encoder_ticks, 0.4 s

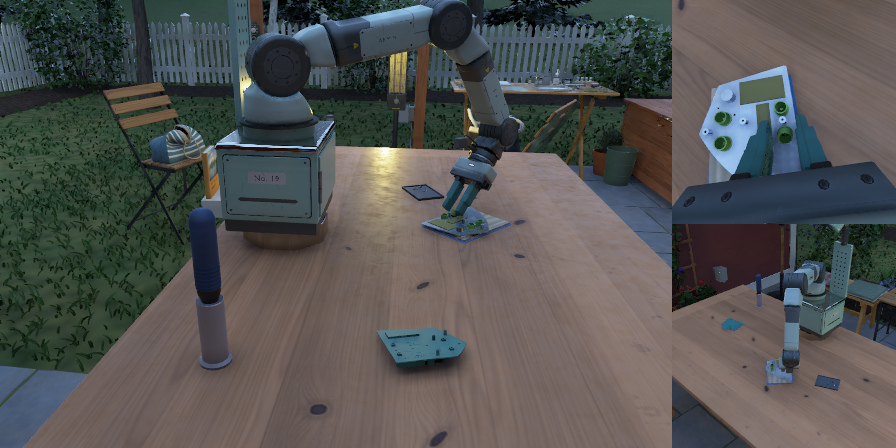R joints -24 72 9 76 -20 73 -4, 391 140 794, -45 -46 -76, -72 69 1, 30. Camera 261 -1102 1241, -12 92 -38, 99 13 0
1778,2868,2148,2917,1818,2875,2002,30

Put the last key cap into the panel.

1778,2869,2148,2917,1818,2874,2002,8
